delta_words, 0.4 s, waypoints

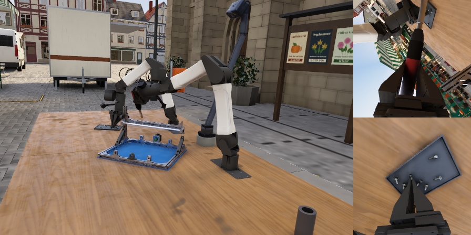R -355 392 1489, -7 98 -16, -91 0 42, 3. L -194 203 1321, -82 24 52, -28 64 -72, 31. Camera 408, 1 21 98, 100 -5 0

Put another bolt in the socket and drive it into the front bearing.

R right 1 up 2 tipright 1 close 3 L close 10
